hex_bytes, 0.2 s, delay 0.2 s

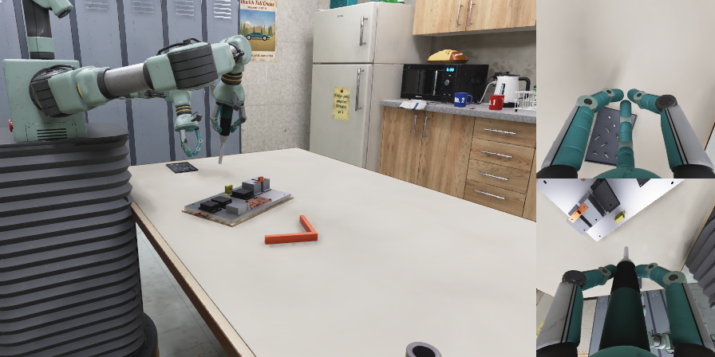R -132 184 1246, -17 93 33, -96 -22 14, 27, tips 0 -22 146, 19 12 146, -17 11 146. L -298 330 1540, 20 92 -33, -27 -28 -92, 8, tips 0 12 147, 10 -6 147, -10 -6 147. Base. Camera 421, 0 27 96, 100 -1 0

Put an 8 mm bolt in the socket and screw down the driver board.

9856A879B8B28E47FCEA08008008008008008008008008007546367AC8FD78D594F17800800800800800800800800800800800800
